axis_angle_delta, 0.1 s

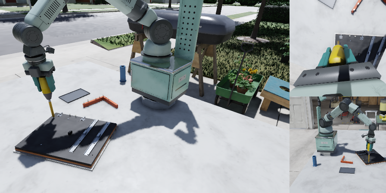R 481 -253 174, -11 -8 -99, -61 79 0, 40. Camera 778 489 527, -70 -53 -48, -61 79 3

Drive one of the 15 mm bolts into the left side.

position: 0.0 0.0 -0.3; gripper: 3.0
